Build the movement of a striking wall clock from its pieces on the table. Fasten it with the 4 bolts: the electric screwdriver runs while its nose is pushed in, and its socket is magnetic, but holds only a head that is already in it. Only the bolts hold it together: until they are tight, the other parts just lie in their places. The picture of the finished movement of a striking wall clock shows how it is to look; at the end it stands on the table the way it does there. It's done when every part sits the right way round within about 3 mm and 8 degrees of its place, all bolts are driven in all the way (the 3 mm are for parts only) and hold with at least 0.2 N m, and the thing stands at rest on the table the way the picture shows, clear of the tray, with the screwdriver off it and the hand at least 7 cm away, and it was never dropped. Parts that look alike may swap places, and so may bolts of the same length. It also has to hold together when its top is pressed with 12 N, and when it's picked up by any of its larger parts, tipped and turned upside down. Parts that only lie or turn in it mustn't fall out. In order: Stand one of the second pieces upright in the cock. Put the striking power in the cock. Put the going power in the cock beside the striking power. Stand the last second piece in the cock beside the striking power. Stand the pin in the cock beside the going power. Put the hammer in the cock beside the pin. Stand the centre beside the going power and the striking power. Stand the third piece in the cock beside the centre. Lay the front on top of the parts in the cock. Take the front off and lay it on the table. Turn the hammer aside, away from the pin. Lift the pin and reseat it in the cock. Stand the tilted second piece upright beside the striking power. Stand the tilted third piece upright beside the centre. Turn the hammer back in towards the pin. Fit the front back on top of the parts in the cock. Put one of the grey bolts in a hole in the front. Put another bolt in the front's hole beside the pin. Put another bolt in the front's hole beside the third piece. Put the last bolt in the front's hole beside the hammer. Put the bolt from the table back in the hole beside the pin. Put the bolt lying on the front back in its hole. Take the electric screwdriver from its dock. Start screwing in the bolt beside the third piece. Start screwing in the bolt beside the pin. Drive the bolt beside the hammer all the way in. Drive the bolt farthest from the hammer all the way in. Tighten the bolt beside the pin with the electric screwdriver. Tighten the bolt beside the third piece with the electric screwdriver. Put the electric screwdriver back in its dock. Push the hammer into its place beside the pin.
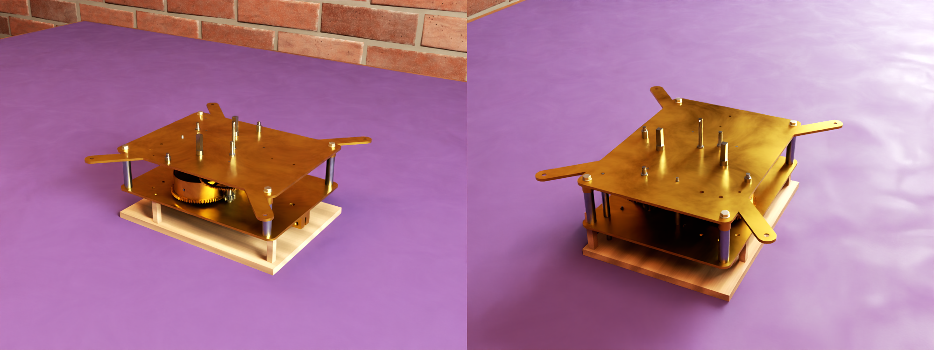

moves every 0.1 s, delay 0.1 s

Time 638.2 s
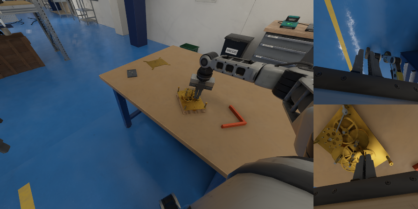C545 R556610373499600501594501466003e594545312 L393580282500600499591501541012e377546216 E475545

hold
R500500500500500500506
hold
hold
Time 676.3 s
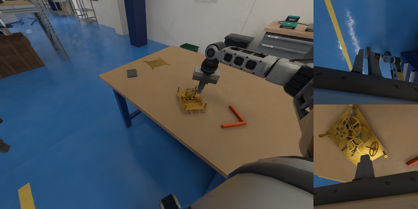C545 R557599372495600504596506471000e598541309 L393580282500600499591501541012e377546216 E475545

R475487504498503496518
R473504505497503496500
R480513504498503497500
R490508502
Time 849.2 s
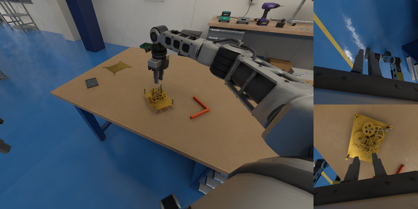C545 R503588381500600500558500582030e552536328 L393580282500600500591500541012e377547216 E475545

R484500499500497500500 L494500489500497500500 B503500525
R476500499500496499500 L490500484500496500500 B505500537
R472500499500496499500 L489500481500495500500 B506500547
R473500498500495500500 L490501481500495500500 B506500556
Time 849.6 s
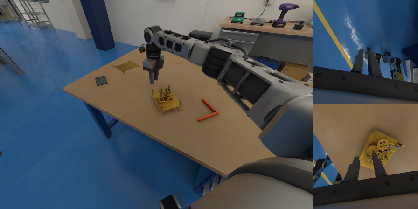C545 R495588380500600500554500584030e547536326 L390580277499600500589501545012e376546213 E475545

R475499497501495500500 L492500482500496500500 B507501564
R478499498501496500500 L493500484500496500500 B508501570
R482500498500497500500 L494500487500497499500 B508501574
R487500499500498500500 L496500490500498499500 B508500576
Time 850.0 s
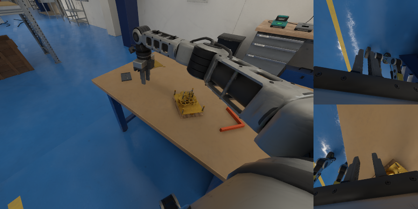C545 R485588379500600500548500588030e537535325 L386581270499600500586501551012e376542205 E475545

R491500499 L498500492500498500500 B509500577
R495500500501499500500 L499500496 B509500576
R499500500 L500500500 B508501572
R504500500500501500500 L501500503500501500500 B507501567
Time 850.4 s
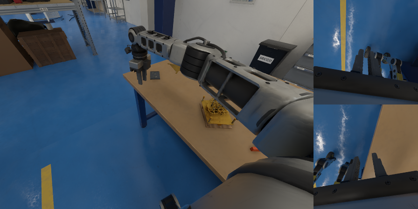C545 R481588379500600500547500589030e532535323 L385581267500600500585500553012e376541200 E475545

R510500501500502501500 L502500507500502500500 B507501561
R514500502500502501500 L504500511499503500500 B506500553
R518500503500503500500 L507500514499503500500 B505500542
R522500502500504500500 L508500516500504501500 B504500531
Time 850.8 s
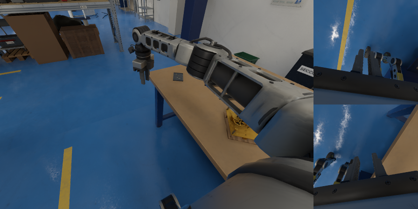C545 R486588380500600500549500587030e536535325 L387581271500600499587500550012e376542203 E475545

R526500502500505500500e528500504 L509500518500504501500 B502500520
R528500502500505500500 L510499519500505500500 B501500509
R528500502500505500500 L510499519500505500500 B503500500
R525500501499504500500 L509500517500504500500 B510500495
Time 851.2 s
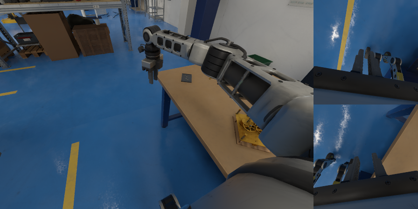C545 R497588381500600501555499583030e545536328 L391580279500600500590500544012e376546210 E475545

R519501501499503500500 L507501514500503500500 B518500491
R513501501500503500500 L505501511500503500500 B525500487
R511501500 L504500509500502500500 B532499484
R510500500500502500500 L504500507500502500500 B539499481
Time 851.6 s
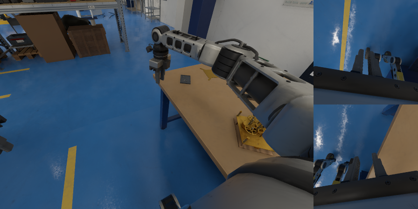C545 R505588381500600501559499581030e553537326 L394580284500600500592500539012e378547215 E475545

R509501501 L503501507 B545499477
R507501500499501500500 L503501506500501500500 B551499474
R507500500499502500500 L503500505500502500500 B556499472
R507500500 L502500505 B560498469
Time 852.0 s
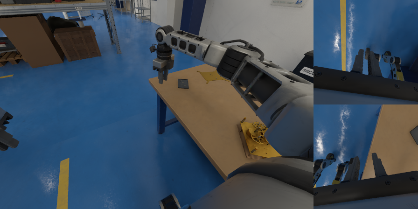C545 R509588380500600500561500579030e557537325 L395580287500600500593500537012e380548216 E475545

R506501500500501500500 L502500505500501500500 B564498467
R506501500 L503500504500501500500 B567498466
R504501500500501500500 L502500503 B569498465
R503500500 L501500503 B570498464
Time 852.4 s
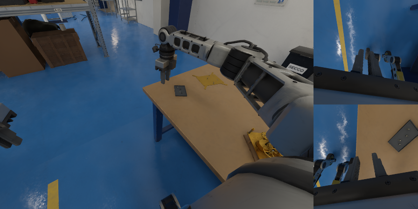C545 R512588380500600500562500578030e560537324 L396581288500600499593500535012e380548217 E475545

R503500500 B570498464
L501500501500501500500 B570497464
B570497464
B568498465
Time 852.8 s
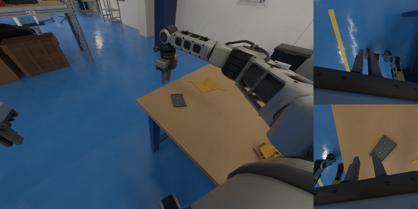C545 R512588380500600500563500578030e561537324 L396580289500600499594500535012e381549218 E475545

R499500500 L499500499 B565498467
R497499500 L498500497500499500500 B561498469
R496500500 L499500497 B557499471
R496500500500499500500 L499500497500499500500 B552499473
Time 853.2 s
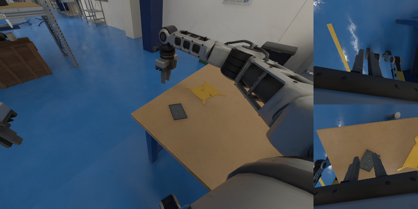C545 R512588380500600500563500578030e560537325 L396581288500600499594500535012e380548218 E475545

R495500500 L498500496501499500500 B547499476
R494499500500499500500 L498499495501499500500 B541499479
R493499500500498500500 L498499495500498500500 B534499482
R493499500 L497500494 B527500486
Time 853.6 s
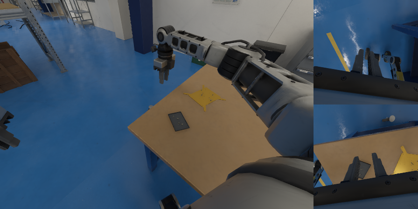C545 R509588380500600500561500579030e558537326 L395580287500600500593500537012e379548218 E475545

R492499500501499500500 L497500493500499500500 B520500490
R491499500501498500500 L496500493500498500500 B513500494
R491500500500498500500 L497500493 B506500497
R492500499 L497499494500499500500
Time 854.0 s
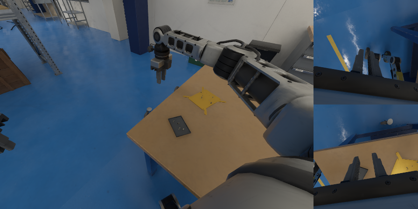C545 R505588381500600500559500581030e555537327 L394581284500600499592500539012e378548218 E475545

R493499499500499500500 L497499495500499500500
R495499500 L498500497
L499500498500499500500
L500500499
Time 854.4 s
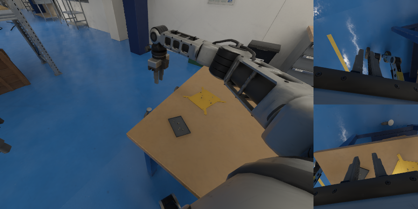C545 R503588381500600500558500581030e551537328 L393581283500600499591500540012e377547216 E475545

R500500500
hold
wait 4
R504501500500498500504
R515504501500492500500
